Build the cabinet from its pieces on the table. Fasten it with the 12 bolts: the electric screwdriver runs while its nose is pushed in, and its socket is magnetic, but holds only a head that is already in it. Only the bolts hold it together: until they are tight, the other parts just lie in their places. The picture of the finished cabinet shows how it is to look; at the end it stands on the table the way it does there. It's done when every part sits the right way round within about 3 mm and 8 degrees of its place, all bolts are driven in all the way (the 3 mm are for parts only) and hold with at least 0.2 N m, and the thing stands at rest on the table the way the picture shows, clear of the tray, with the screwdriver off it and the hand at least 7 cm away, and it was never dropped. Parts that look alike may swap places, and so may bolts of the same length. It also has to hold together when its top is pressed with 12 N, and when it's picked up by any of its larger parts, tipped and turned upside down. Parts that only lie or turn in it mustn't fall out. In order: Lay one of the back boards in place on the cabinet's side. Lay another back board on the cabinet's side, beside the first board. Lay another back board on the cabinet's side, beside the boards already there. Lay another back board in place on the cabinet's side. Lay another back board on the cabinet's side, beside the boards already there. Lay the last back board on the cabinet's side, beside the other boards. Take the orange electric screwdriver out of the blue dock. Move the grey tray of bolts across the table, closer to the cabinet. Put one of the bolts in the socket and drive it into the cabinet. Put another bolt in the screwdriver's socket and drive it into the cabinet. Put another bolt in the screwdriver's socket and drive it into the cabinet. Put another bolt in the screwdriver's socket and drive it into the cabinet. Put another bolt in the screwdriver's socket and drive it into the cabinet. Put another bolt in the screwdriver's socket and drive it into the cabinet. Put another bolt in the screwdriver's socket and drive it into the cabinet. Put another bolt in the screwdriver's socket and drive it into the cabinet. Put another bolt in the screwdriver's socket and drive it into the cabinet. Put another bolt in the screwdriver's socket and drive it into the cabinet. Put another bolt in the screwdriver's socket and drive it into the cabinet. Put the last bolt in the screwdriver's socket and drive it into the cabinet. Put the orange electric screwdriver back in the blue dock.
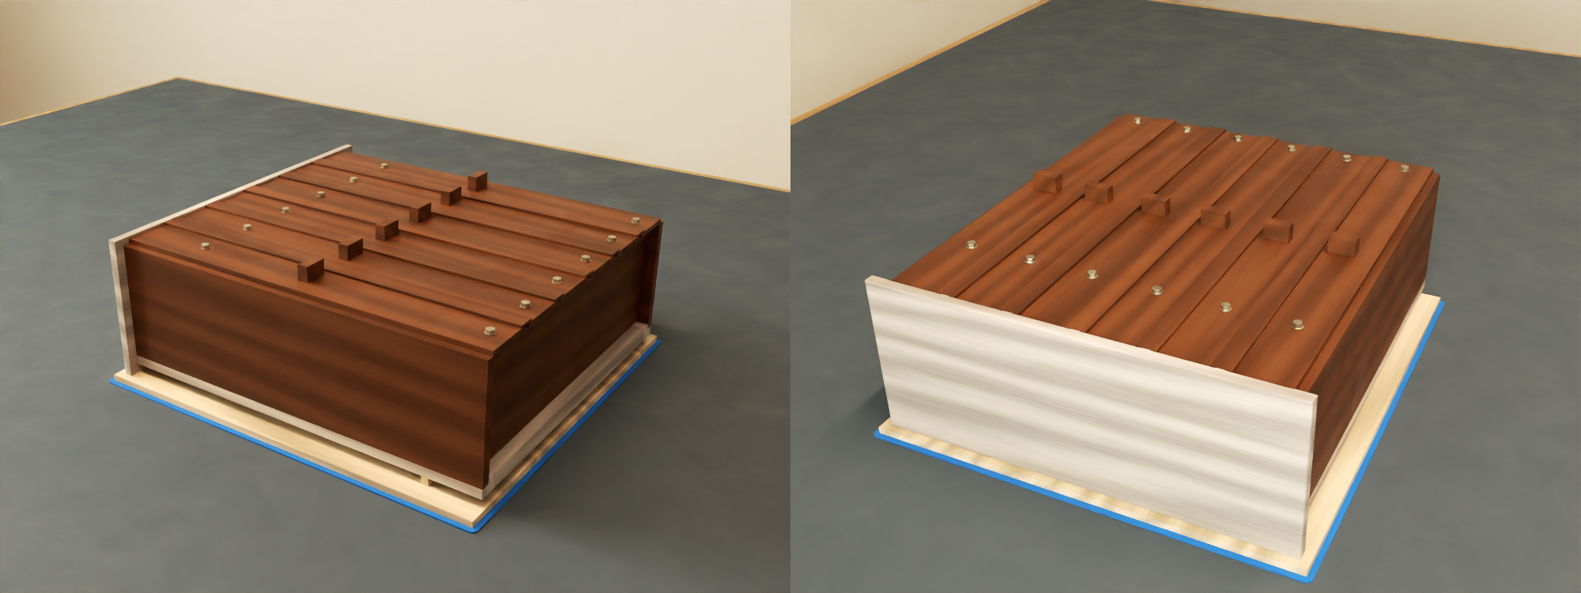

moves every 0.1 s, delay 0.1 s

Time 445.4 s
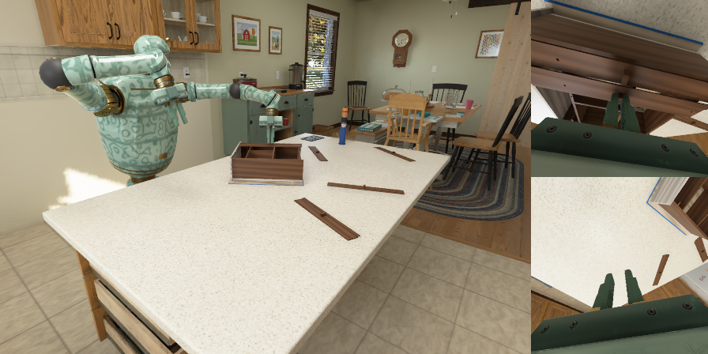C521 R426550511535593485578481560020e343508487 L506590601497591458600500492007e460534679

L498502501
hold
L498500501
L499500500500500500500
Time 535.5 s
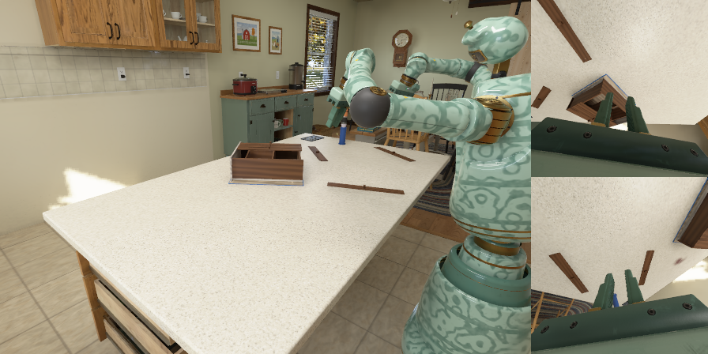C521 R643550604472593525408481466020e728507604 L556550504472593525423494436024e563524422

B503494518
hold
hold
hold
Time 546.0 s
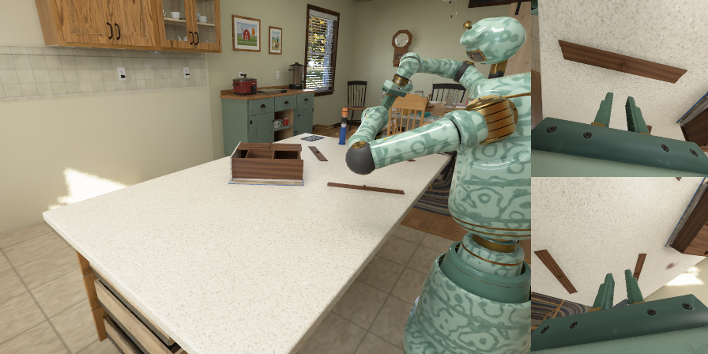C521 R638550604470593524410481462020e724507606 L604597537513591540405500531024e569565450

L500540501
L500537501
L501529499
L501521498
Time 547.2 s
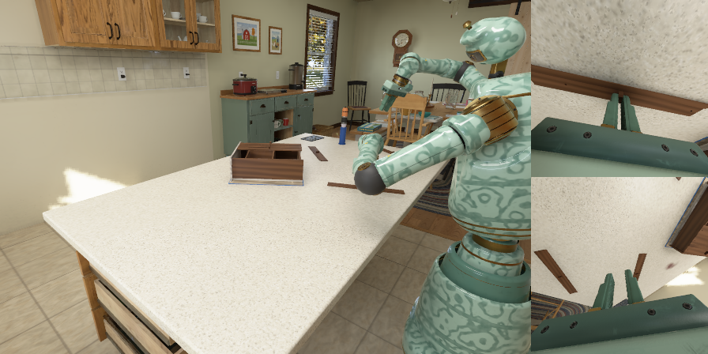C521 R638550604470593524410481462020e724507606 L603618537514591540405501531007e574576446

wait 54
R501500501499503500500 L500499500
R503502503498507501500 L500497500
R506505507496515501500 L500491499
R510507512493524502500 L500483498
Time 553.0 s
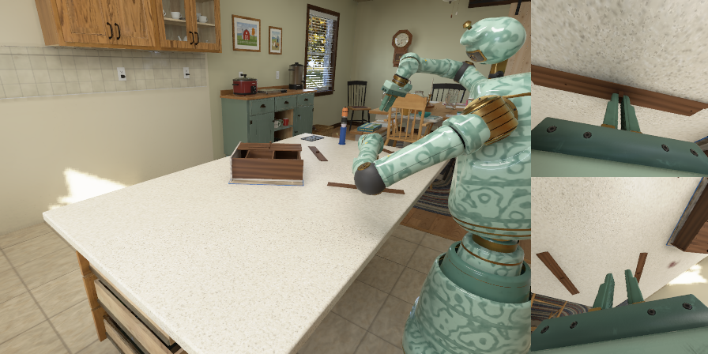C521 R639551605471593524407479469020e725508607 L603618537514591540405501531007e574575447

R513509516491532503506 L496475496500499501500
R515512518490537503500 L491469492499499502500
R515513519490540503500 L485465487498499504500
R515513520491541504500 L479463483497499506500
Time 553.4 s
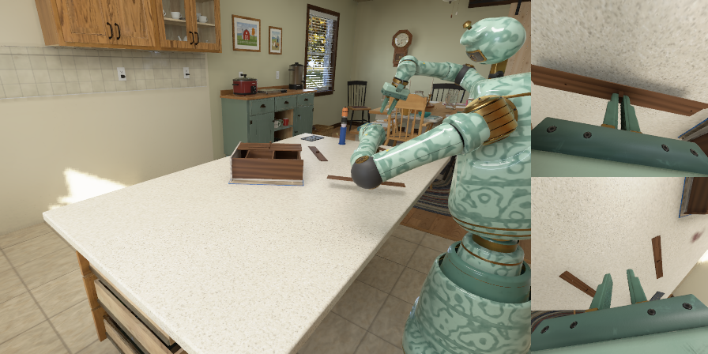C521 R644555612479595523405474520026e727512608 L601606535511591540404499529007e569567445

R515513519492540503500 L474463480496499507500
R515512520493540503500 L472463477496499507500
R514512519495541503503 L471464476496499507500
R515513519496541502500 L470464477496499508500
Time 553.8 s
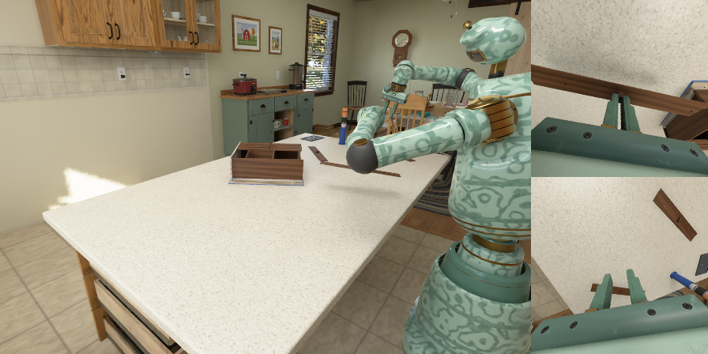C521 R651561621488597521436476573026e729516608 L589590526501593536405490528007e564553439

R515512519496541502495 L470464477496499508500
R514512519497541503500e501504501 L471463477497498507500
R514511519498541503500 L470463476497498507500e499476483
R515511518499541502500 L469464475496499508500
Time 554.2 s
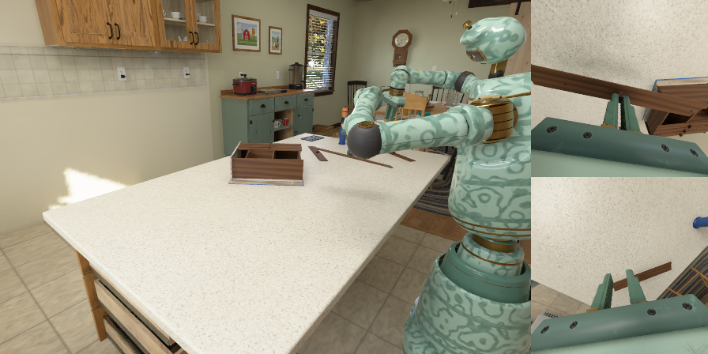C521 R657566629497598520493479598025e730519609 L576574516490594532406481527007e563541431

R515512520500541501500e499505501 L468466476496499508500
R515510520501542502500 L469464477496498508500
R517511519503542502500 L472466477496498508500
R516513520503542501500 L475470479497499507500
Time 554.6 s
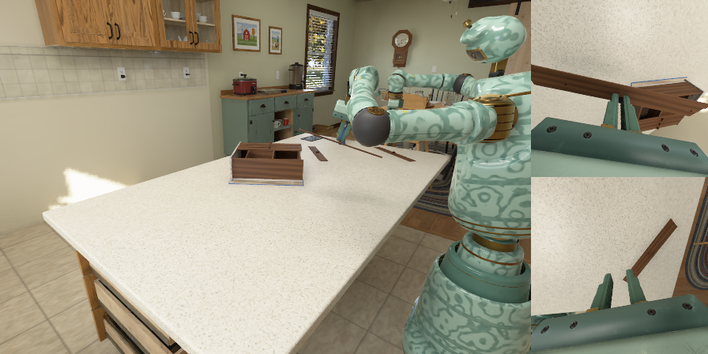C521 R663572637507598519552480583025e730522609 L563560506478594527408471526007e563532424

R514513521504542501500 L479476484498499505500
R514512520505541501500 L486484488498499503500
R515511520506540501500 L493491493499499502500
R516511520507541501500
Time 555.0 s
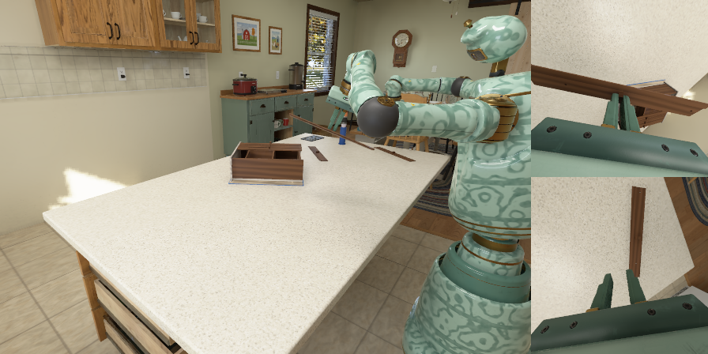C521 R670577646517597517591478536025e728525610 L555551500472593524410466526007e564528421

R515511520508541501500
R515512520509540501500
R515512519510540500500
R514511519511540500500
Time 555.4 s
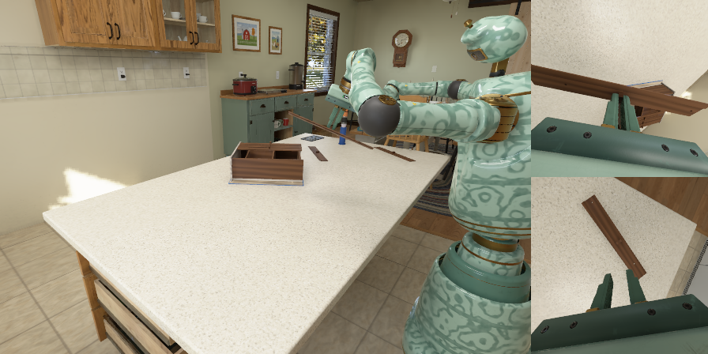C521 R676583655526595515594479474025e725528611 L555550500471593524410465526007e564528421

R514510518512539500500
R515510518513539500500
R514510517513537500500
R513510517513535499500
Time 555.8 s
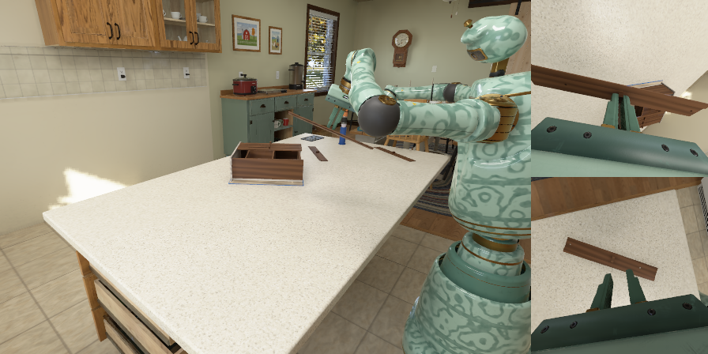C521 R683587663535593513562488423025e720531611 L555550500471593524410465526007e564528421

R510508514510527499500
R507505509507518500500
R505502504505510500500
hold
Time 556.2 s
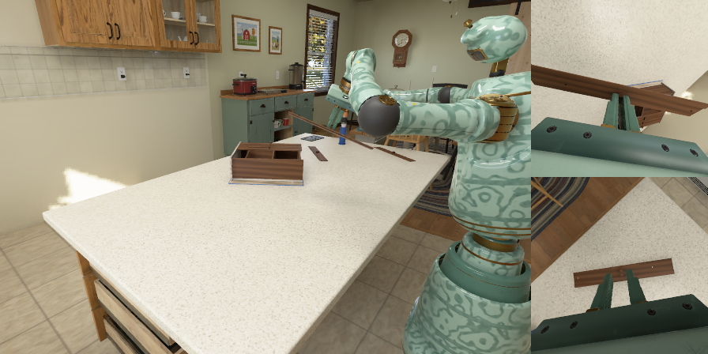C521 R687591668540591512530499405025e717534612 L555550500471593524410466526007e564528421

hold
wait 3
R500499500
hold
hold
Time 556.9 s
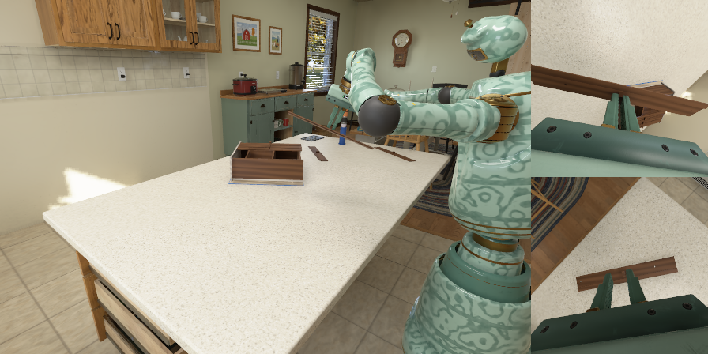C521 R687591669541591512529500404025e717534612 L555550500471593524410466526007e564528421

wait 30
R501503500
R501511499
R500522499
R500533500
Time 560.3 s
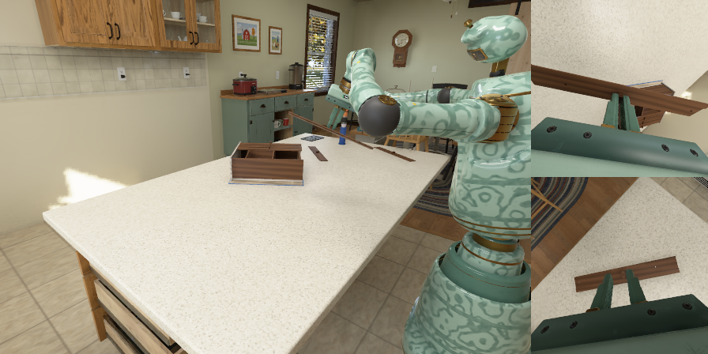C521 R687596668541590512529500404025e716536612 L555550500471593524410465526007e564528421

R500540500e494517500
R501540499
R501534499
R501526499500500501500
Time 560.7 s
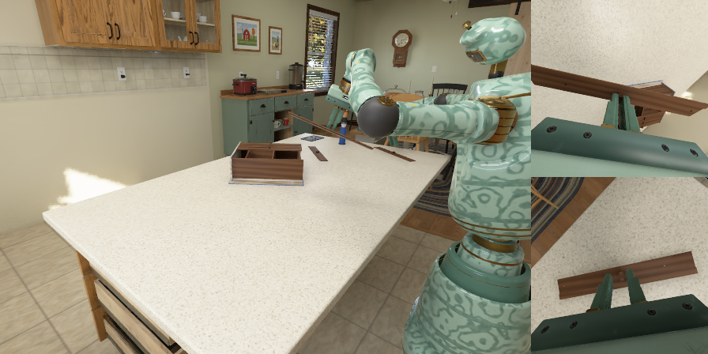C521 R687613668541590512529500404025e713544611 L555550500471593524410466526007e564529421

R501519499
R500512500
R500505500500500500500
hold
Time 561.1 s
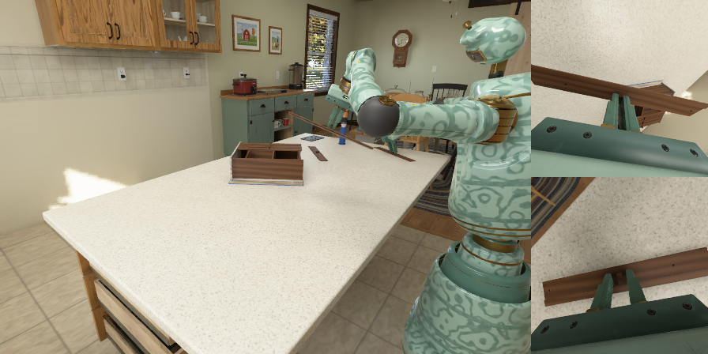C521 R687619668541591512529499404025e712547611 L555550500471593524410466526007e564529421

hold
R500500500500500500476
R500500500
hold
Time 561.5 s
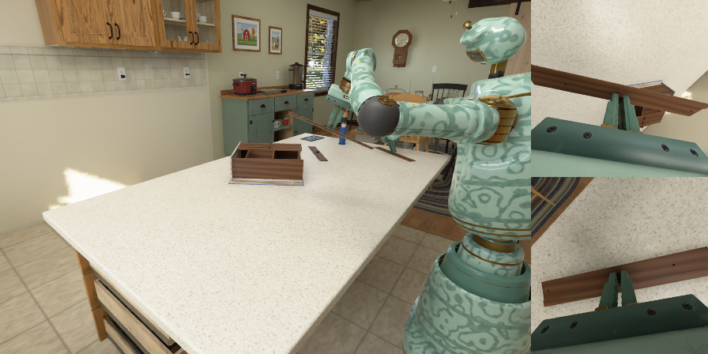C521 R687619668541591512529499404007e711547611 L555550500471593524410465526007e564529421

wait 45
R501499500
R501497500
R501493500
R500484498
R498476496500498500500
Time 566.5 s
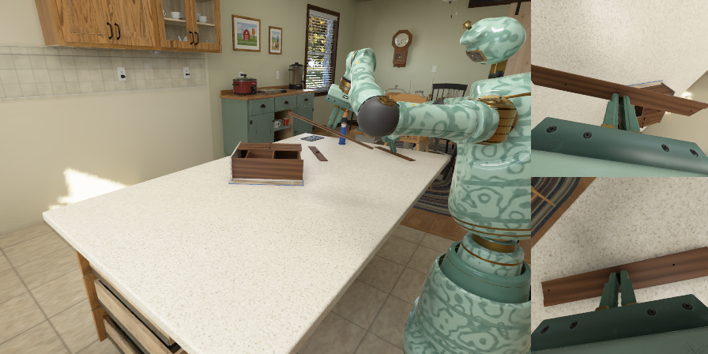C521 R687617668541591512529499404007e713545611 L555550500471593524410466526007e564529421

R494469491501493501500
R489466485501488501500
R483465477501483502500
R478467472501479503500
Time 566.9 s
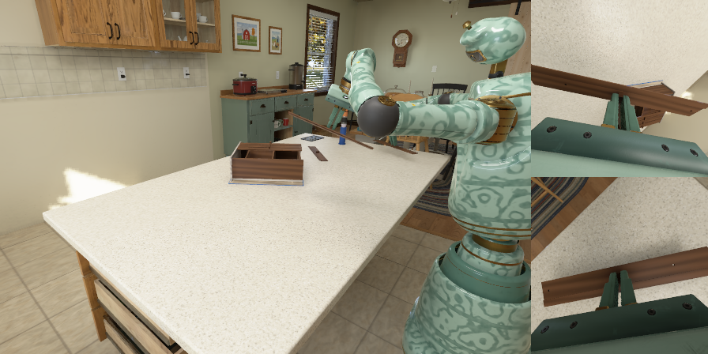C521 R683603664537591519542502409007e722537612 L555550500471593524410466526007e564529421

R476468468501477503500
R475469465501476503500
R474469464500475503500
R473470465500475504500
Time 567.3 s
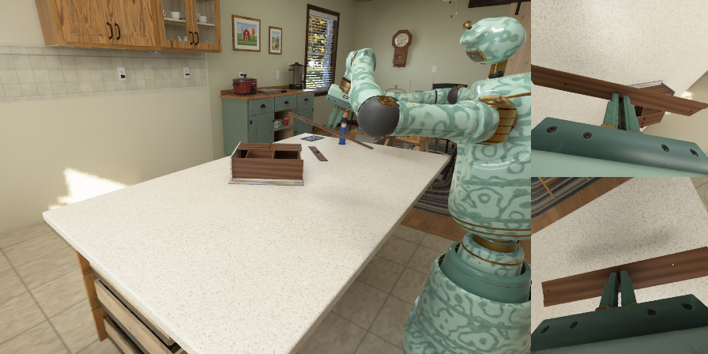C521 R673589650524592532570507429007e729532611 L555550500471593524410466526007e564529421

R472470465500475504500
R473471465500475503500
R474471465499475503500
R474470464498475504500
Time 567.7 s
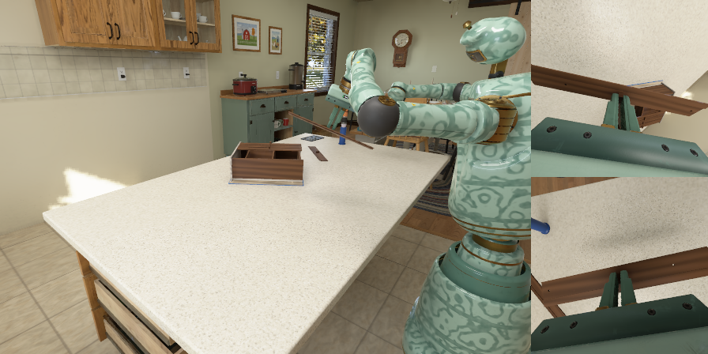C521 R661577635506592538591511459007e730528610 L555550500471593524410466526007e564529421

R473469463498475504500
R473469463499475504500e493487500
R473469462498474504500
R475469463497475503500
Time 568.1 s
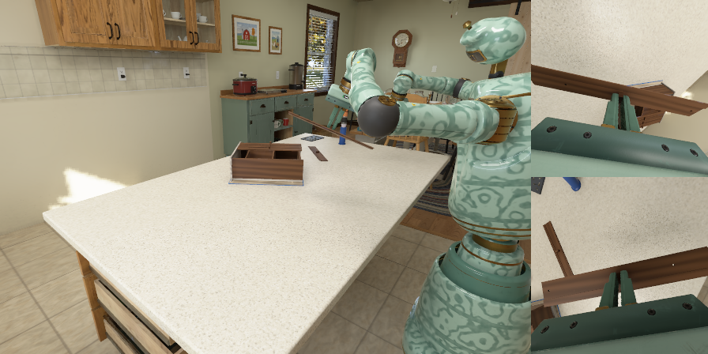C521 R649564619487593535599516495007e727523610 L555550500471593524410466526007e564529421

R477470465497477503500
R479474469498480503500
R484482478498485502500
R490489486499490502500
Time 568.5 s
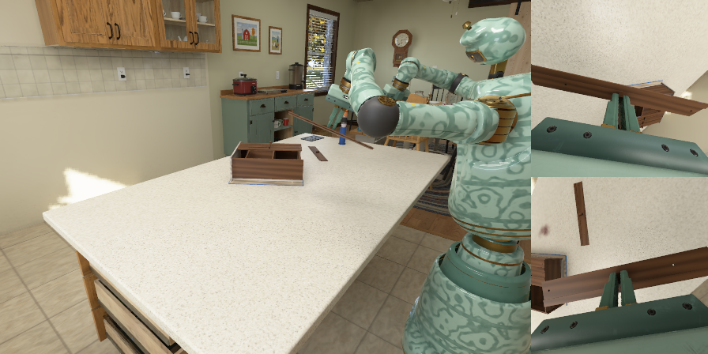C521 R640552606474593526595520526007e722519610 L555550500471593524410465526007e564529421

R496495494
hold
hold
hold
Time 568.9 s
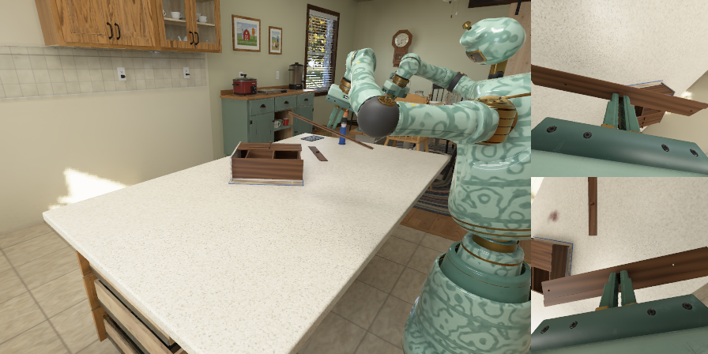C521 R638550603471593524593521531007e721519610 L555550500471593524410466526007e564529421

hold
B500499500
B499495500
B498491500
B497487500
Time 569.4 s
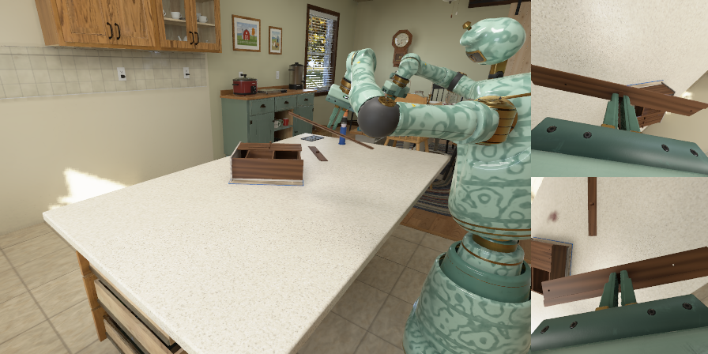C521 R639550605471593524593521531007e723519611 L556550501471593524410466526007e566529422

B496484499
B495480500
B494476500
B493472499
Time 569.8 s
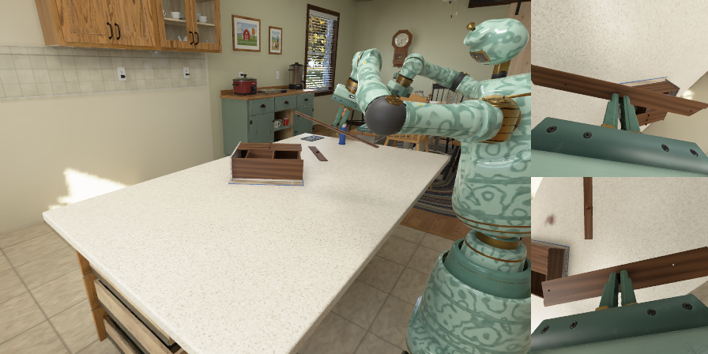C521 R646550610471593524593521531007e730519617 L563550506471593524410466526007e572529428

B492469499
B492465500
B491462500
B490459499
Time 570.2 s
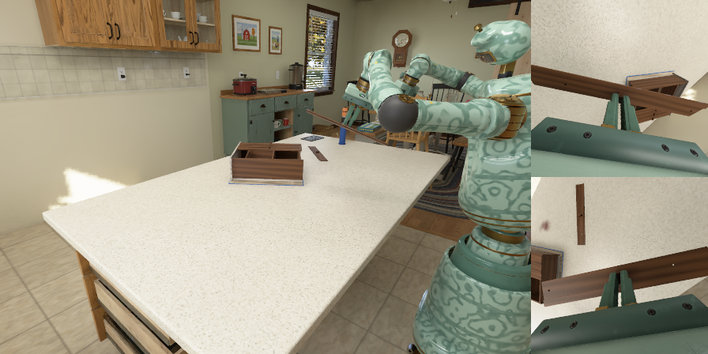C521 R659550619471593524593521531007e742519626 L575550516471593524410466526007e585529437

B489457499
B488453499
B488452499
B488450499
